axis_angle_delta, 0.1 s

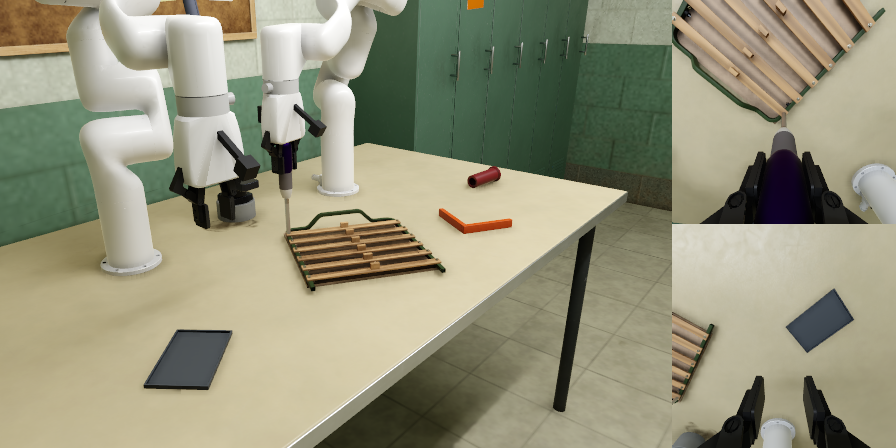R 429 -351 220, 0 0 -100, 0 -100 0, 40. L 230 -25 195, -2 0 -100, 17 -98 0, 36. Camera 1127 -812 512, -64 68 -37, 73 68 -2

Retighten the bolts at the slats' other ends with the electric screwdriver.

right rotation: -0.03 -0.99 0.10 0.1
left position: 0.0 -0.1 0.0; rotation: -0.65 0.76 0.06 0.2; gripper: 0.0
